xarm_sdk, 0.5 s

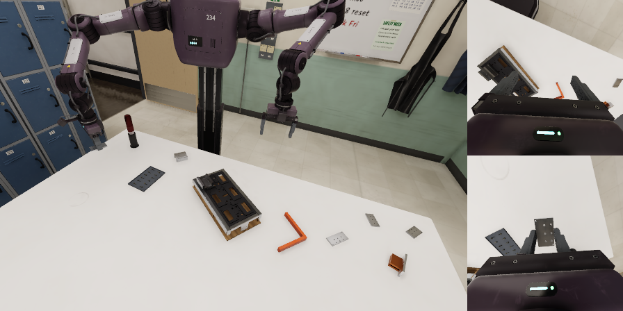R 425 -429 148, -1 0 -100, -66 -76 1, 36. L 387 360 300, 0 0 -100, 0 100 0, 110. Base. Camera 1167 209 753, -79 -2 -61, -9 99 9
right.set_servo_cartesian([424.9, -428.5, 147.8, 179.6, 0.4, -40.9])
right.set_gripper_position(275)
left.set_servo_cartesian([387.3, 360.3, 299.9, -179.9, -0.1, 179.9])
left.set_gripper_position(850)
base.move(0.0, 0.0, 0.0)

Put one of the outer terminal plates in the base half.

right.set_servo_cartesian([443.4, -438.3, 173.6, 179.9, 0.3, -7.5])
right.set_gripper_position(198)
left.set_servo_cartesian([387.0, 360.1, 300.0, -179.8, 0.0, 180.0])
